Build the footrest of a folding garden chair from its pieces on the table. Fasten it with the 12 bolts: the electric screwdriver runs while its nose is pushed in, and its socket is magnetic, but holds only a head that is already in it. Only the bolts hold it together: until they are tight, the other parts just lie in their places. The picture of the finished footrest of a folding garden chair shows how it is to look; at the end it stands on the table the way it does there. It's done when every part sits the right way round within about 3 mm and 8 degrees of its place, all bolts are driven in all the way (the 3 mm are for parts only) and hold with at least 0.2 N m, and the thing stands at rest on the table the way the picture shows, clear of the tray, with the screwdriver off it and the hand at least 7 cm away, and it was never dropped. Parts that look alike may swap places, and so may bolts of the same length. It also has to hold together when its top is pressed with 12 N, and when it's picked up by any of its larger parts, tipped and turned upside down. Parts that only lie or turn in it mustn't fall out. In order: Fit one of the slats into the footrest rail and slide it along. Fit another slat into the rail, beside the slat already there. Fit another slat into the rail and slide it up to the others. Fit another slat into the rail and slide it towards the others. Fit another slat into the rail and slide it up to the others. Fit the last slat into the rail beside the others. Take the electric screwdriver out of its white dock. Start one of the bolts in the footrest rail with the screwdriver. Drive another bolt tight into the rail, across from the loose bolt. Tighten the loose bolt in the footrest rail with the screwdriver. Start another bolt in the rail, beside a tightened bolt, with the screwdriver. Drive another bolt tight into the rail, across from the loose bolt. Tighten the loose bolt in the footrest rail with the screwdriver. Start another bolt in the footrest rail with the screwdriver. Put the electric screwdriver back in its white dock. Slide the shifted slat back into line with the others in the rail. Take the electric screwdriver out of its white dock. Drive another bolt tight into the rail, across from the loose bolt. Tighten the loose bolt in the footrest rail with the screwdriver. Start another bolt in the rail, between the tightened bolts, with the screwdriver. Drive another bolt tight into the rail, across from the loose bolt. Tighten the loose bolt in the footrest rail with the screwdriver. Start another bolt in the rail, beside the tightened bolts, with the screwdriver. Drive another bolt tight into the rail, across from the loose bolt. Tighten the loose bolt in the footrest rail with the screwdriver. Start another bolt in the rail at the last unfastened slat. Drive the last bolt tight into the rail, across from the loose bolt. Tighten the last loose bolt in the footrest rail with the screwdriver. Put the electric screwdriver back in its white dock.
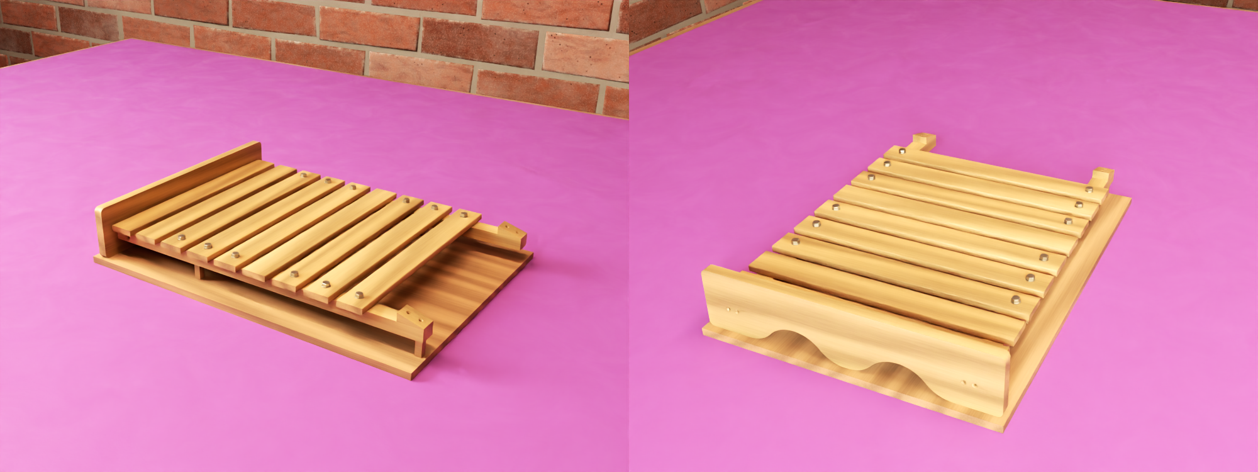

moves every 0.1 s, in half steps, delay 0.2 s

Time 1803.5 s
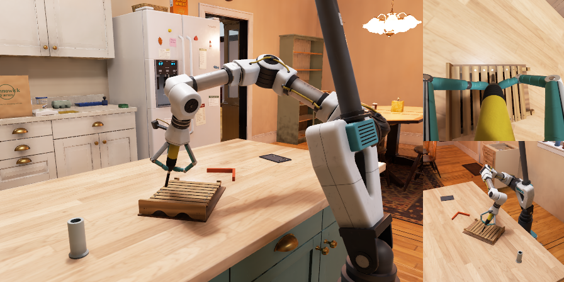C511 R462577523476591533571493570020t500483666i515508666m487507666e552491550

R618472485471498478500
R619488486469498476500
R614502490469500476500
R593516493471500478500
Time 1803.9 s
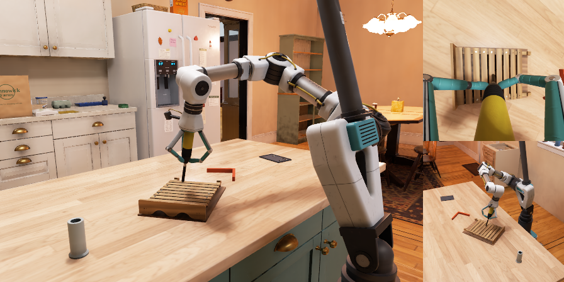C511 R480572520486597518570496572020t500483666i515508666m487507666e562490561

R566526497476500481500
R537522498483498486500
hold
R507502496497500497500
